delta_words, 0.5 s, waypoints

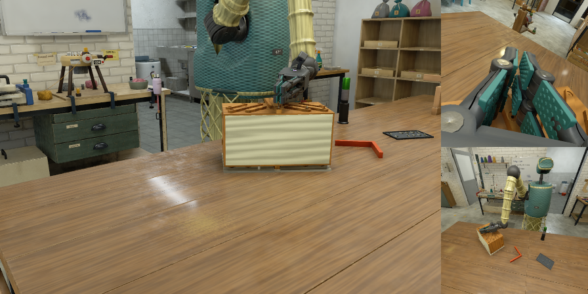R 163 163 1060, -45 20 -87, -89 -6 45, 6. Base. Camera 387, 0 29 96, 100 1 0

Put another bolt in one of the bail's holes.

R right 1 down 4 near 1 tipaway 0 close 6 B500500500
